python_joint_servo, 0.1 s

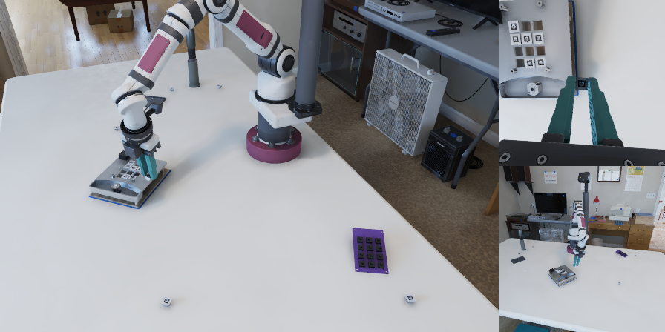R joints -22 41 91 -32 67 -29, 398 108 93, -7 -24 -97, -66 74 -13, 16. Camera 478 984 721, -30 -75 -59, -93 38 0
arm.servo_j([-0.381, 0.723, 1.591, -0.554, 1.174, -0.511])
arm.gripper.move(0.016)

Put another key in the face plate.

arm.servo_j([-0.290, 0.796, 1.488, -0.658, 1.302, -0.691])
arm.gripper.move(0.009)
